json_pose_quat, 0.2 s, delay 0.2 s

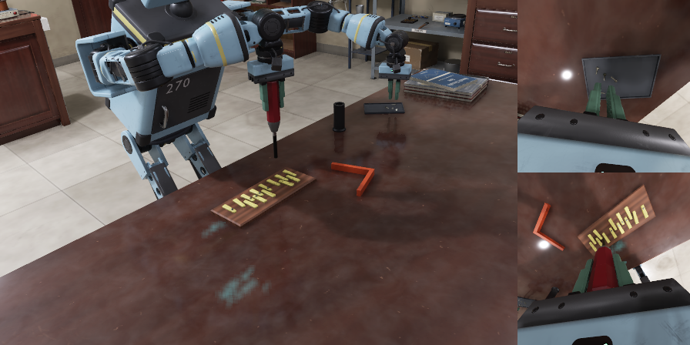R 555 -49 265, -1 0 -100, -35 -94 1, 33. L 480 658 52, 0 0 -100, -93 -37 0, 12. Base. Camera 1437 -889 731, -66 58 -48, 69 72 -8
{"right": {"position": [0.555, -0.049, 0.265], "rotation": [0.003, 0.984, -0.177, -0.003], "gripper": 0.033}, "left": {"position": [0.480, 0.658, 0.052], "rotation": [0.003, 0.828, -0.561, 0.000], "gripper": 0.012}, "base": [0.000, 0.000, 0.000]}

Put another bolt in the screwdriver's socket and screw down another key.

{"right": {"position": [0.555, -0.049, 0.266], "gripper": 0.000}, "left": {"position": [0.480, 0.660, 0.047], "rotation": [-0.001, 0.830, -0.558, 0.002], "gripper": 0.011}}
